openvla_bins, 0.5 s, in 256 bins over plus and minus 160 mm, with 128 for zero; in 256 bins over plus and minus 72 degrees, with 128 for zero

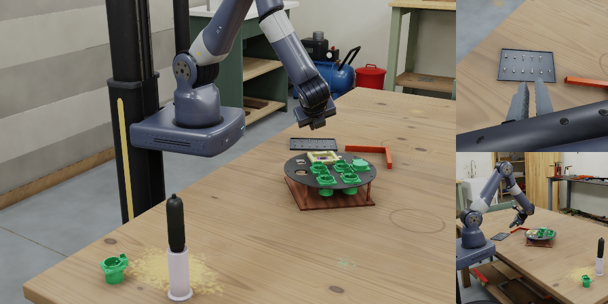R 260 -82 1641, 17 33 93, 93 -35 -4, 12. Base. Camera 652, -2 -93 -38

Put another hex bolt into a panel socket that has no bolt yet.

126 149 194 150 132 162 28 128 128 128
